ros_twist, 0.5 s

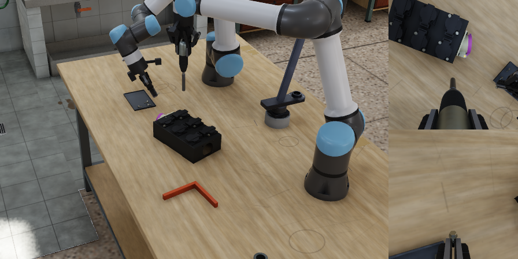R 420 -308 834, -38 32 -87, 23 94 24, 2. L 345 -166 1075, 1 2 -100, 63 -77 -1, 34. Camera 1084 1538 1946, -35 -76 -55, -91 41 2

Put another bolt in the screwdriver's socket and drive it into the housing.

right_twist: {linear: {x: -0.032, y: 0.069, z: 0.019}, angular: {x: 0.26, y: 0.59, z: -0.29}}
right_gripper: {position: 0.000}
left_twist: {linear: {x: 0.000, y: 0.000, z: 0.000}, angular: {x: 0.00, y: 0.00, z: 0.00}}
left_gripper: {position: 0.024}
